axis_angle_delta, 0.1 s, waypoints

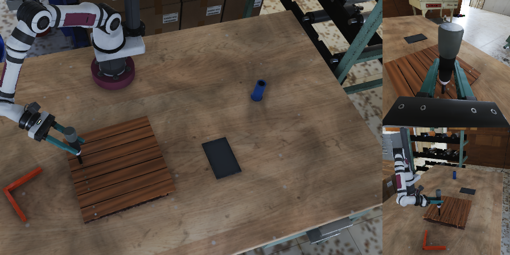R 392 -186 174, 61 72 -33, 77 -64 0, 30. Camera 1003 -117 1210, -47 24 -85, 32 94 8

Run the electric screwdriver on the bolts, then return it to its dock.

position: 0.1 0.0 0.1; rotation: 0.01 -0.01 -1.00 7.1; gripper: 0.0
